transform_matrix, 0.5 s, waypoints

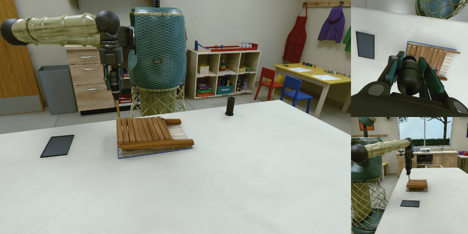R 603 -175 242, 0 0 -100, -6 100 1, 35. Base. Camera 1463 4 517, -89 8 -45, 8 100 2
matrix: -0.998 -0.059 -0.005 0.603 -0.059 0.998 0.005 -0.175 0.004 0.005 -1.000 0.242; gripper: 0.035
base: 0.000 0.000 0.000

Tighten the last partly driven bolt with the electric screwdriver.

matrix: -0.756 -0.655 -0.005 0.633 -0.655 0.756 0.003 -0.167 0.002 0.006 -1.000 0.243; gripper: 0.025
